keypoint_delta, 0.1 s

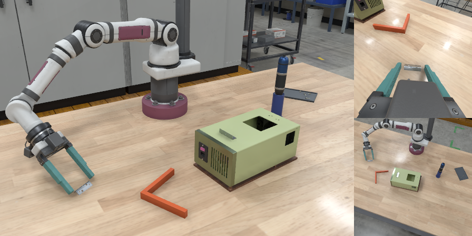R -252 561 778, 65 67 -37, -50 1 -86, 64. Camera 583, 0 44 90, 100 0 0

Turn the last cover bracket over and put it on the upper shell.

R499508501496500493504500507
